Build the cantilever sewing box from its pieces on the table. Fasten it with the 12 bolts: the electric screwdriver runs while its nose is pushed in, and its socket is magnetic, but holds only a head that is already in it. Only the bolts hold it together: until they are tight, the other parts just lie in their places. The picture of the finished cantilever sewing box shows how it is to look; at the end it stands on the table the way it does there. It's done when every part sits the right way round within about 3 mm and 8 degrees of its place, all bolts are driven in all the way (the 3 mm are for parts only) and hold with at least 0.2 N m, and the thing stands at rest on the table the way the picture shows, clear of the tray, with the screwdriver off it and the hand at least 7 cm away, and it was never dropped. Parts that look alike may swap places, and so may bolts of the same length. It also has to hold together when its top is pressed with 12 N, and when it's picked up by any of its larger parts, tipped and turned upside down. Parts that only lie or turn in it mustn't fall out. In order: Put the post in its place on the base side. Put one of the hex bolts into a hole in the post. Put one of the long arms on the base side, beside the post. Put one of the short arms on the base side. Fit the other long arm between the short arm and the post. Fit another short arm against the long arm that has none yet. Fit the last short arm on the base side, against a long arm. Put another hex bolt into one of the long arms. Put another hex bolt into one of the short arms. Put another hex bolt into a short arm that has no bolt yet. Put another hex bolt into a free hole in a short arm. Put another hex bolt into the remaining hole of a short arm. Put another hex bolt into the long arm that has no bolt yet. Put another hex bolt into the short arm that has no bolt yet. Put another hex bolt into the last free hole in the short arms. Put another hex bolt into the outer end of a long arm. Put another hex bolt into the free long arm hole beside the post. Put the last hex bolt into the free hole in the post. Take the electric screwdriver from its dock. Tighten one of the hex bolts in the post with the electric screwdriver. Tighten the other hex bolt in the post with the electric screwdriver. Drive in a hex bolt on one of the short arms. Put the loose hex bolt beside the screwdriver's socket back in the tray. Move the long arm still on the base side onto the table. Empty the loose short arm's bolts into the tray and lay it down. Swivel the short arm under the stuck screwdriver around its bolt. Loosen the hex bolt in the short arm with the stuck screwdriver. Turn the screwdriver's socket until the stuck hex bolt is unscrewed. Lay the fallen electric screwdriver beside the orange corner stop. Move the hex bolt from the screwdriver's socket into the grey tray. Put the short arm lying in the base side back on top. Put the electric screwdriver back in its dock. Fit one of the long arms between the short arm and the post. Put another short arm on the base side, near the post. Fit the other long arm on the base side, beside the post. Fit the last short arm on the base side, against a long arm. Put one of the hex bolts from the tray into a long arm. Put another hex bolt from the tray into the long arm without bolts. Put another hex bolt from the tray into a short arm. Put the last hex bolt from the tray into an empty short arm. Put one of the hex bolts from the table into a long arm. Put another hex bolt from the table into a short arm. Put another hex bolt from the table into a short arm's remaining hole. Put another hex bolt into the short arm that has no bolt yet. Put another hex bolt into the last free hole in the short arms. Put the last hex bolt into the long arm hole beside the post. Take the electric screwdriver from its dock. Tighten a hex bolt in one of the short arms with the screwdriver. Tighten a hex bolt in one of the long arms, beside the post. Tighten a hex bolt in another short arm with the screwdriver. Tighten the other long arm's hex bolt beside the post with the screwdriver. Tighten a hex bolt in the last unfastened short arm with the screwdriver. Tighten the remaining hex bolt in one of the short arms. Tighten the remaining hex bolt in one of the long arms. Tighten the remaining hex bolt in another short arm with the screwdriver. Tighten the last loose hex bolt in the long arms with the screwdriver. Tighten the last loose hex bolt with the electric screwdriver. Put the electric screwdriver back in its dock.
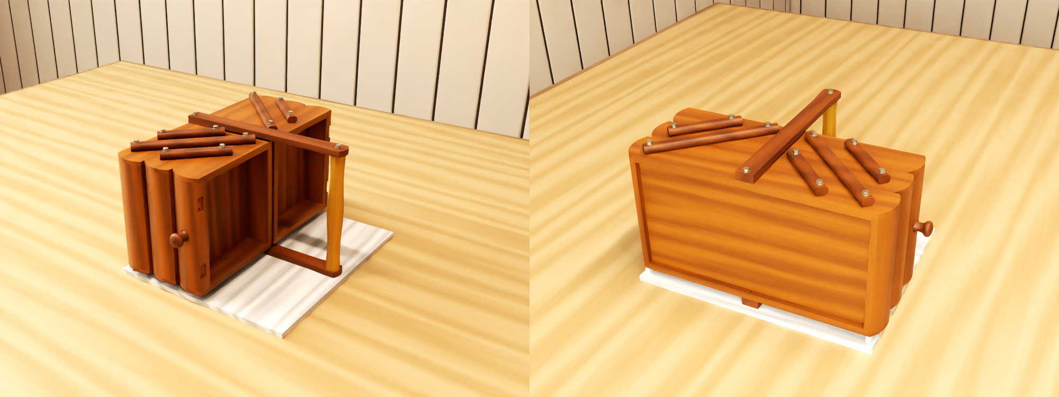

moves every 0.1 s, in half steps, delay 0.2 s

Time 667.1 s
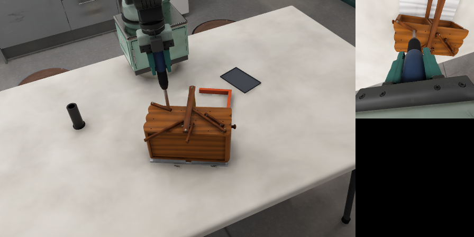C544 R476652457506599491598496519034e460552531

R500500500
hold
hold
R500502500
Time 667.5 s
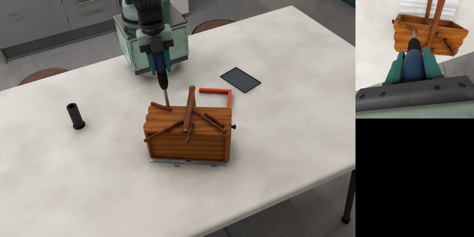C544 R476652457506599491598496519034e460552532

hold
R499500501
hold
hold
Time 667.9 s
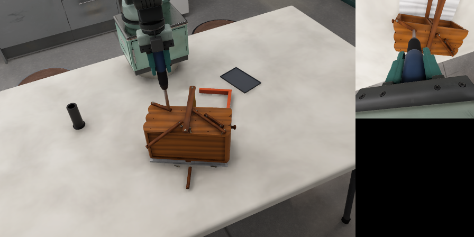C544 R476652457506599491598496519034e460552532

hold
hold
R500502500
R500500500
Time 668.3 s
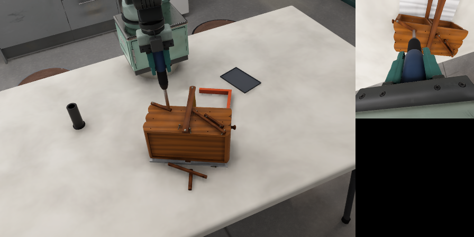C544 R476652457506599491598496519034e460552532

hold
hold
hold
hold
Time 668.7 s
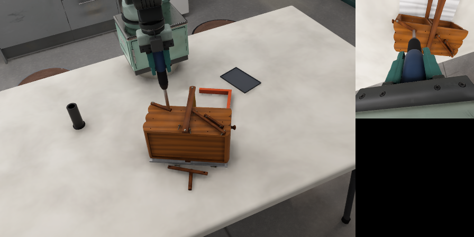C544 R476652457506599491598496519034e460552532

hold
hold
hold
hold
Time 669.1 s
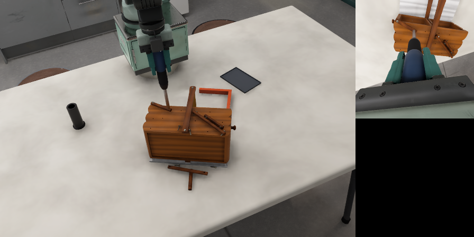C544 R476652457506599491598496519034e460552532

hold
hold
hold
hold
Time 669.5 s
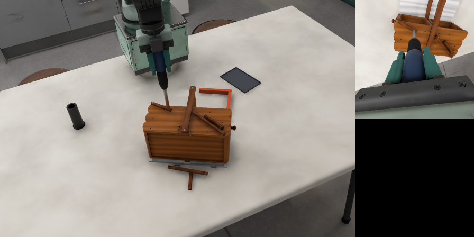C544 R476652458506599491598496519034e460552532

hold
hold
hold
hold
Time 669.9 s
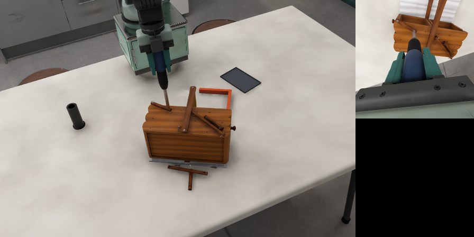C544 R476652458506599492598496519034e460552532

hold
hold
hold
hold
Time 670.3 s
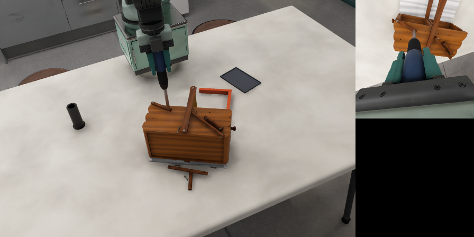C544 R476652458506599491598496519034e460552532

hold
hold
hold
hold
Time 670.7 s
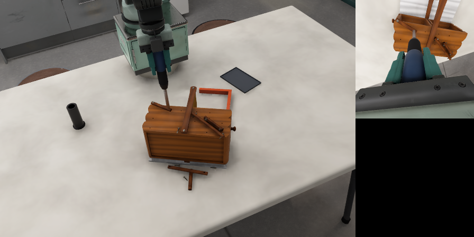C544 R476652458506599491598496519034e460552532

hold
hold
hold
R500500500
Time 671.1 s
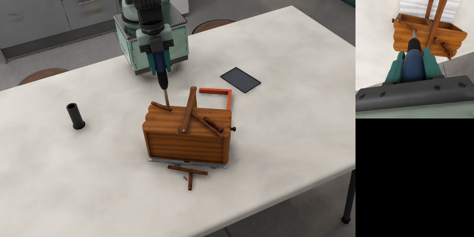C544 R476652457506599491598496519034e460552532

R499502499
R500500500
R500500500
hold
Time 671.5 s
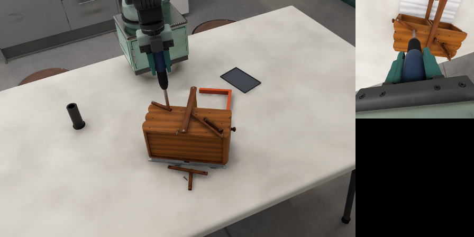C544 R476652457506599492598496519034e460552532

R500500500
hold
hold
hold
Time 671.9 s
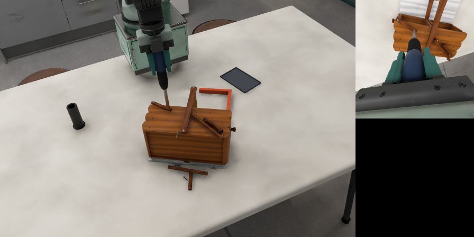C544 R476652457506599492598496519034e460552532

hold
hold
hold
hold
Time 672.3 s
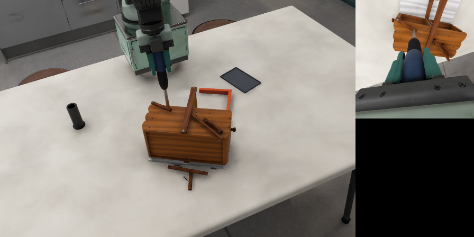C544 R476652457506599491598496519034e460552532

hold
hold
hold
hold
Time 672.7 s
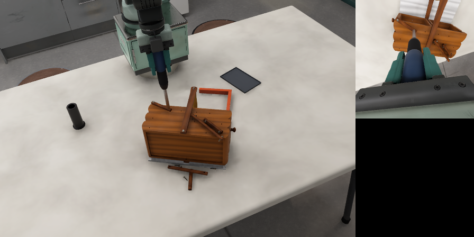C544 R476652457506599491598496519034e460552532

hold
hold
hold
hold
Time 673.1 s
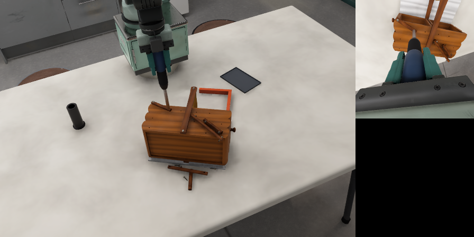C544 R476652457506599491598496519034e460552532

hold
hold
hold
hold
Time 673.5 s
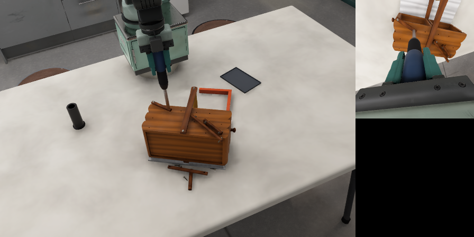C544 R476652457506599491598496519034e460552532

hold
hold
hold
hold
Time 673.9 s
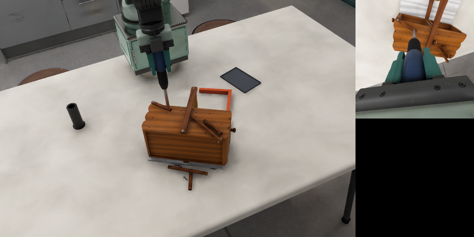C544 R476652457506599492598496519034e460552532

hold
hold
hold
hold
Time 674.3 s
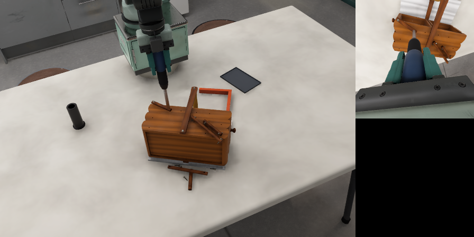C544 R476652458506600492598496519034e460552531

hold
hold
hold
hold
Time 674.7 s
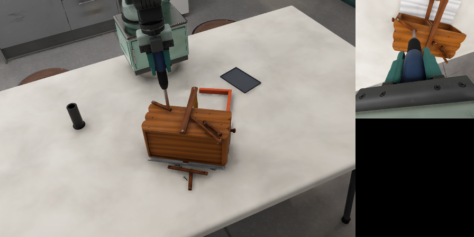C544 R476652457506599491598496519034e460552532

hold
hold
hold
hold
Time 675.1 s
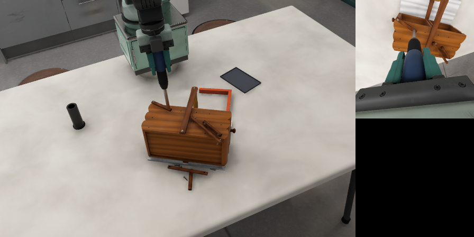C544 R476652457506599492598496519034e460552531

hold
hold
R500500500501502501500
R499500501500504500500
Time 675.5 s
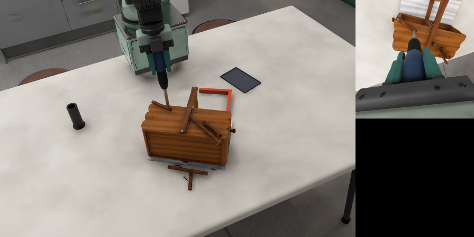C544 R476652457506599492598496519034e460552531

R499500501500506500500
R499500501499510499500
R497502503497510500500
R497502503497512500500
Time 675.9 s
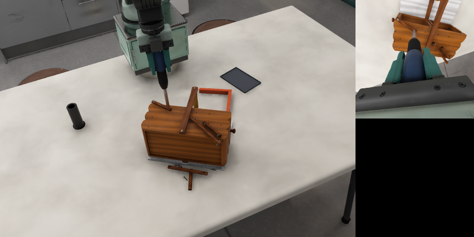C544 R475652458506599491599496515034e460552532

R496502501499510499500
R496504501500510500500
R496500501
R496500501499504501500
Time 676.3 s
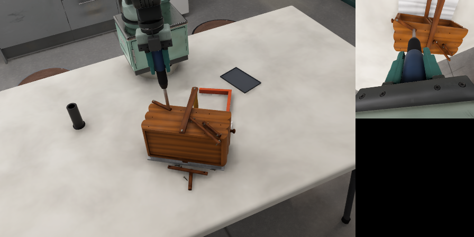C544 R475652458506599489600495508034e460551533

hold
hold
hold
hold
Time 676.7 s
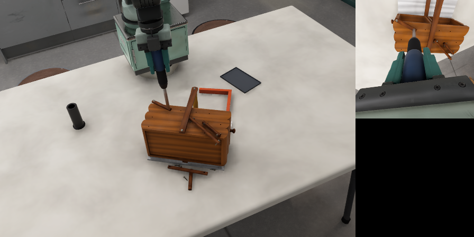C544 R475652459506599488600495505034e460551534

hold
hold
hold
hold
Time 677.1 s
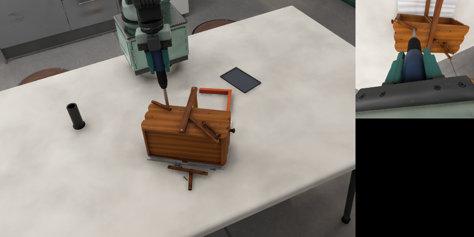C544 R475652459506599489600495505035e460551534

hold
hold
hold
hold
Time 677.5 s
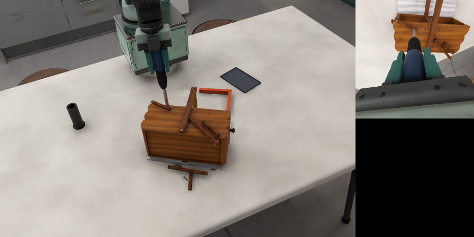C544 R475652459506599488600495505035e460551534

hold
hold
hold
hold
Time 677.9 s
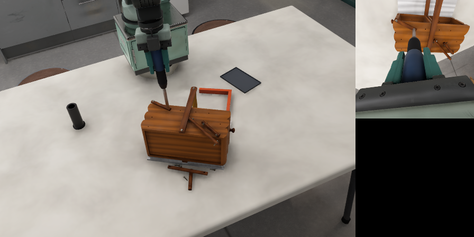C544 R475652459506599488600495505035e460551534

hold
hold
hold
hold
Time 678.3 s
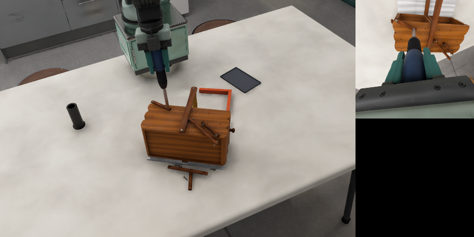C544 R475652459506599488600495505035e459551534

hold
hold
hold
hold
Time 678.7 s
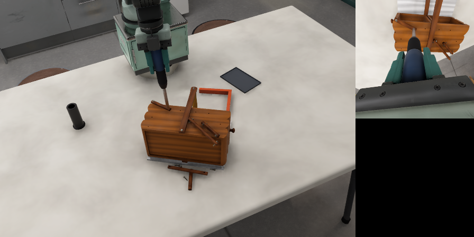C544 R475652459506599487600494505035e459551534

hold
hold
hold
hold
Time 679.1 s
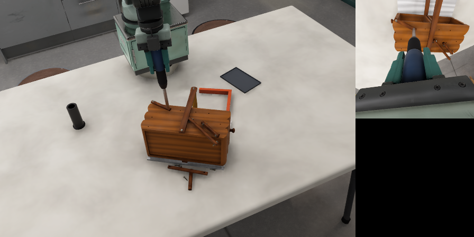C544 R475652459506599488600494505035e459551534

hold
hold
hold
hold
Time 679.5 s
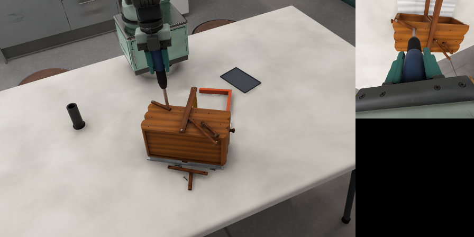C544 R475652459506599488600495505034e459551534

hold
R500502500
hold
hold
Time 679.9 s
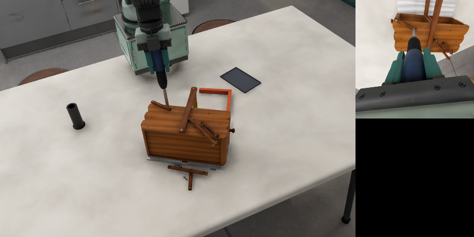C544 R475652458506599488600494505035e460551534

hold
hold
R500504500
R500502500
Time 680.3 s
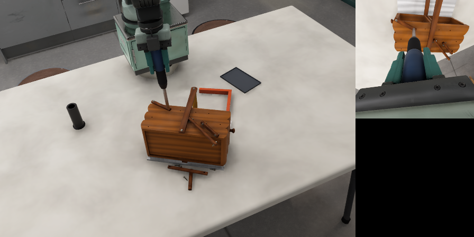C544 R475652459506599488600495505034e460551534

hold
hold
hold
hold
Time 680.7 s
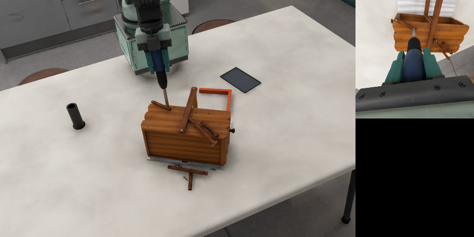C544 R475652459506599488600495505035e460551534

hold
hold
hold
hold
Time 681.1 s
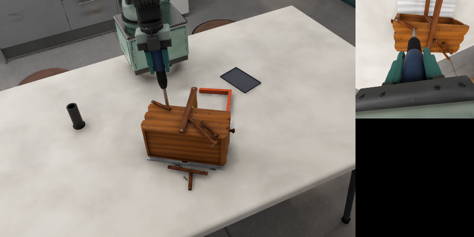C544 R475652458506599488600494505035e460551534

hold
hold
hold
hold
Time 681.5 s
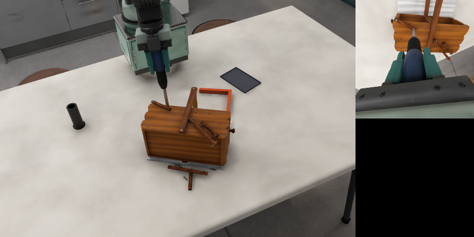C544 R475652458506599488600495505035e460551534

hold
hold
hold
hold
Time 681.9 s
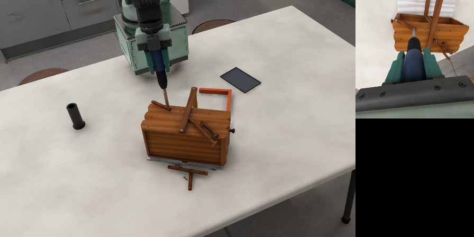C544 R475652458506599488600494505035e460551534

hold
hold
hold
hold
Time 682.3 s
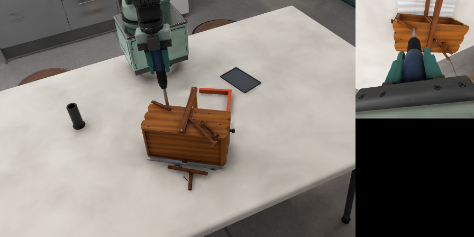C544 R475652458506599488600495505035e460551534

hold
hold
hold
hold
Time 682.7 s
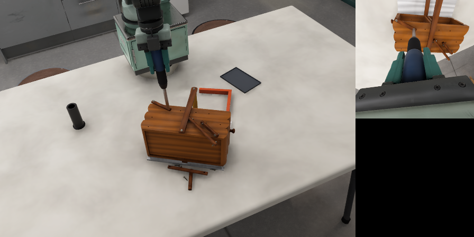C544 R475652459506599488600495505035e460551534

hold
hold
hold
R499504499
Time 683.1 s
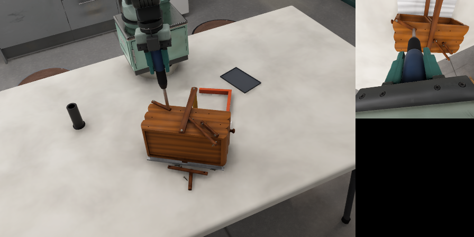C544 R475652459506599488600494505035e460551534

R499502499
hold
hold
R500504500
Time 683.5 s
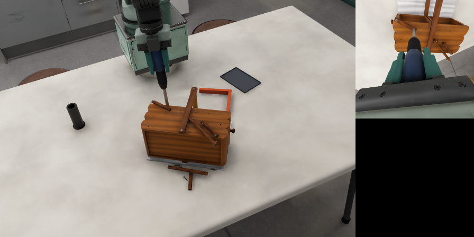C544 R475652458506599488600494505034e459551534

R500502500
hold
hold
hold
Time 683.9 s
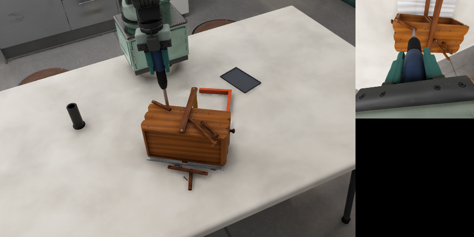C544 R475652458506599488600494505035e460551534

hold
hold
hold
hold
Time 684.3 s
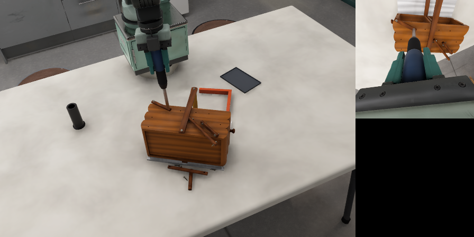C544 R475652458506599488600494505034e460551534

hold
hold
hold
hold
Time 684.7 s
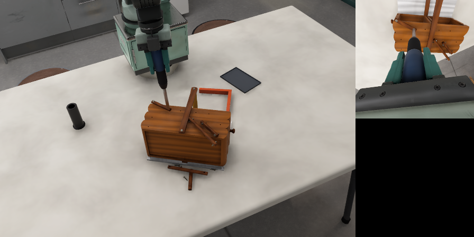C544 R475652458506599488600494505035e459551534

hold
hold
hold
hold
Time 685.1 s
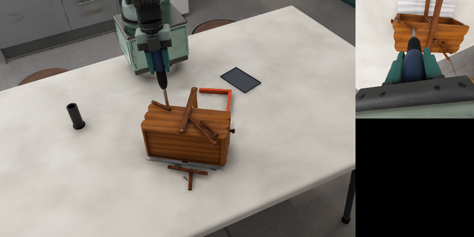C544 R475652458506599488600494505035e460551534

hold
hold
hold
hold
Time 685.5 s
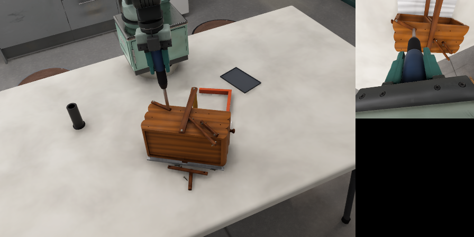C544 R475652459506599488600494505035e460551534

hold
hold
hold
hold
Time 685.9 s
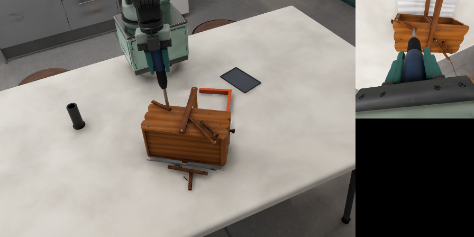C544 R475652458506599488600495505034e460551534

hold
hold
hold
hold
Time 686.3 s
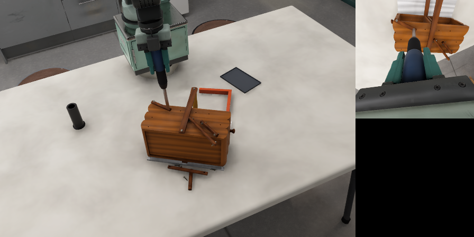C544 R475652458506599488600495505034e460551534

R499500501501502501500
R499500501501506501500
R500500500504510502500
R500500500504512502500
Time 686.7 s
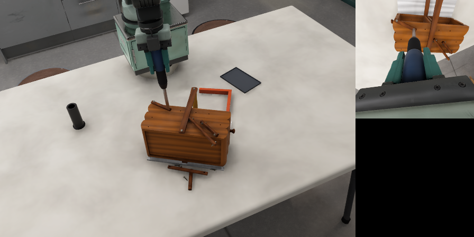C544 R475652459506599488600494504035e460551534

R500498503504514502500
R500498503506518503500
R501496501507520502500
R500496503507520502500
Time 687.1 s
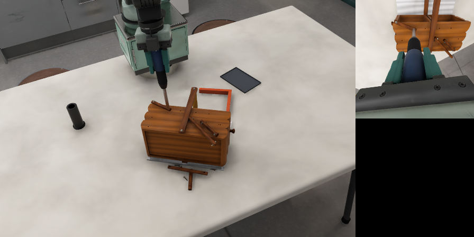C544 R475652459505599488600494493034e461551534

R501494501507518502500
R503494503507516502500
R503494503507514502500
R501494501507512502500
